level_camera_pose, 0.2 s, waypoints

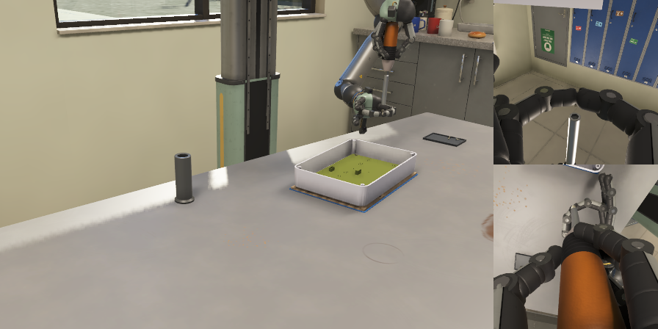R 404 206 1440, -5 100 3, -93 -6 37, 30, tips 0 -20 144, 23 8 147, 0 27 146, -23 6 147. L 397 386 1440, 15 0 -99, 99 1 15, 0, tips 0 9 129, 23 -78 145, 0 -5 131, -23 -78 145. Base. Camera 514, 0 35 94, 100 -1 0
R601551610495600503407494537030t500500500i500500500m500500500r500500500 L599596610515500401599501515000t500500500i500500500m500500500r500500500 B500500500

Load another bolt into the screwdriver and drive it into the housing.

R601554610495600504407494537015t500525489i500487494m500479493r500490495 Lt500488492m500518487r500499499
